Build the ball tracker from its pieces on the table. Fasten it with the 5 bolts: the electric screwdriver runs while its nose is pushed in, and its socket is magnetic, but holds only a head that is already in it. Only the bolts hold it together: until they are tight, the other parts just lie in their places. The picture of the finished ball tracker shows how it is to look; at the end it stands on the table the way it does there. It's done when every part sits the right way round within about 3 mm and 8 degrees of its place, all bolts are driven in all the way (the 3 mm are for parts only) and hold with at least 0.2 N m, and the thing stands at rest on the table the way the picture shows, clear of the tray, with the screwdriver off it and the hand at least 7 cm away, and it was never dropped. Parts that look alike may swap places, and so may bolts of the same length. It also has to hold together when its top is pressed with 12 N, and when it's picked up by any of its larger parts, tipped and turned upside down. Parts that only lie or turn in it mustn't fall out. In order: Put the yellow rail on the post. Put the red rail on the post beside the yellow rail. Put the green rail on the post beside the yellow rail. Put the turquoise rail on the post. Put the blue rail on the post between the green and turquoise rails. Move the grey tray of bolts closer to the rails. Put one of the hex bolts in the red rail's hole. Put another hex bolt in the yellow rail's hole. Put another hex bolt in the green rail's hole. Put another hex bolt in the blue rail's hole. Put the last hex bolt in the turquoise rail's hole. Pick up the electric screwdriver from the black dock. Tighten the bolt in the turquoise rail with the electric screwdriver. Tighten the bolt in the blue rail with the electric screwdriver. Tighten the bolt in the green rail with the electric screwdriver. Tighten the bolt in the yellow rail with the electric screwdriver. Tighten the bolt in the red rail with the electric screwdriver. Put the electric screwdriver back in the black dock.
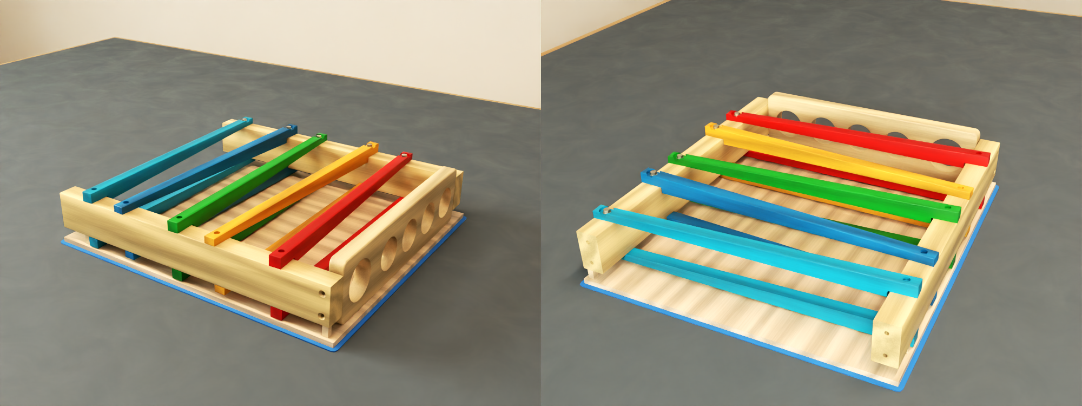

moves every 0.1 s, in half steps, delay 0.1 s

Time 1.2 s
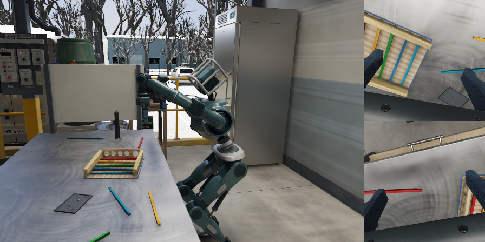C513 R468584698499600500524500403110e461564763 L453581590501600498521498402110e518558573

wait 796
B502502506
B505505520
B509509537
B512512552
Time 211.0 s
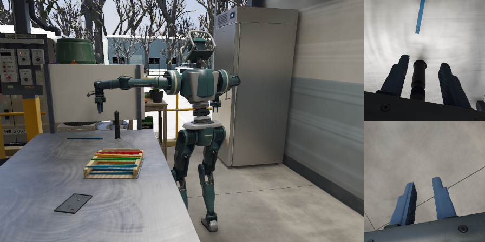C513 R587630923506591542600498490024e619544844 L342606763499600502503498600042e401541717

hold
hold
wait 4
R500502500 L500502500
R500512500 L500512500e500512500
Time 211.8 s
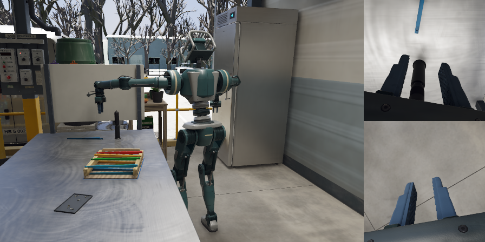C513 R587630923506591542600498490024e619544845 L342606763499600502503498600042e401541717

R500528500e500528500 L500528500e500528500
R500542500e502544499 L500542500e500544500
R500552500e502554499 L500552500e500554500
R502560499e502560499 L500560500e500562500
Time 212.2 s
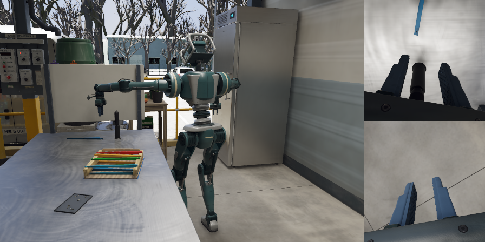C513 R586637923506591542600498490024e619550845 L342612763499600502503498600042e401546717

R500564500e500564500 L500564500e500564500
R498562501e500564500 L500562500e500564500
R500558500e501558502 L500558500e500560500
R502548499e503548501 L500548500e499550498
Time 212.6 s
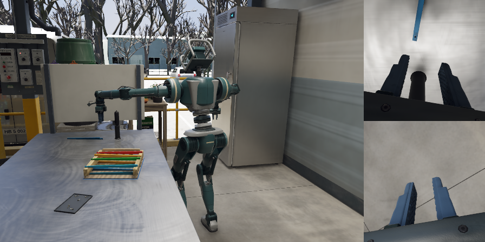C513 R587650923506591542600498490024e619563844 L342625763499600502503498600042e401560717

R500536500e503536501 L500536500
R500520500 L500520500
L500506500
hold
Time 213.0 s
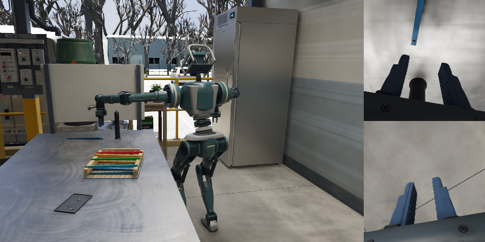C513 R587657923506591542600498490024e619571844 L342632763499600502503498600042e401569717

hold
hold
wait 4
L499504498
L499510494
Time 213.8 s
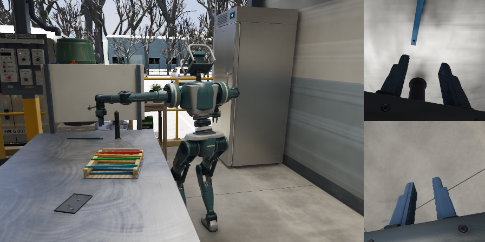C513 R587657923506591542600498490024e619570844 L342632763499600502503498600042e401568717

L497520490500498500500
L495536480
L492550475500498500500
L492558475500496500500
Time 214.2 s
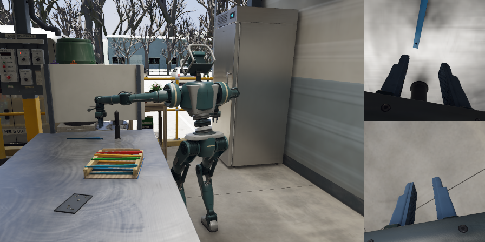C513 R587657923506591542600498490024e619570844 L341636761499600502502498600042e401569717

L494558483
L498552492
L499542498
L500528500
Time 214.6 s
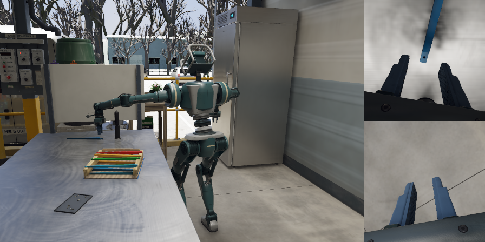C513 R587657923506591542600498490024e619570844 L340648757500600502501498600042e402573718

L500518500
hold
hold
hold
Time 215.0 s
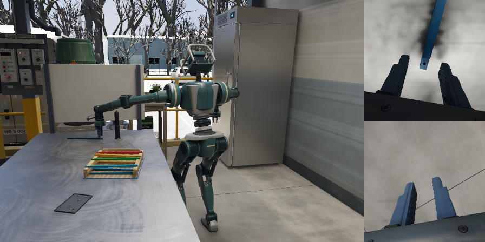C513 R587657923506591542600498490024e619570844 L340652757499600502501498600042e402575719

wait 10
L500502500
L500504500
L501510502499500498500
L501518502
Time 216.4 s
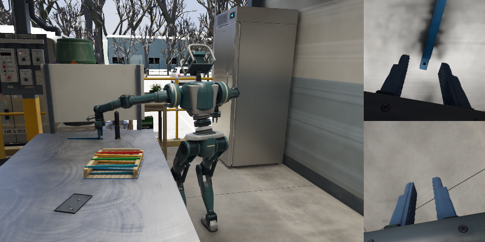C513 R587657923506591542600498490024e619570844 L340652757499600502501498600042e402575719

L501522502500500500488
L500522500500500500500
L498518501
L499512503
